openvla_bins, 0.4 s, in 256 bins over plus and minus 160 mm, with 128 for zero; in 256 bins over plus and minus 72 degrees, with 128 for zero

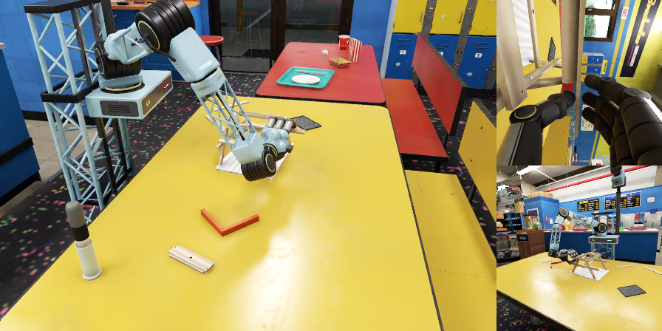R 129 -126 1364, 35 -46 81, -1 -87 -49, 10, tips 0 -19 176, 30 16 178, 0 15 179, -30 16 178. Base. Camera 729, -1 -87 -49

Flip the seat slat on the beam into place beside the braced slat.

128 128 128 128 128 128 1 128 129 128 128 123 128 128 124 128 128 124 128 128 128 128
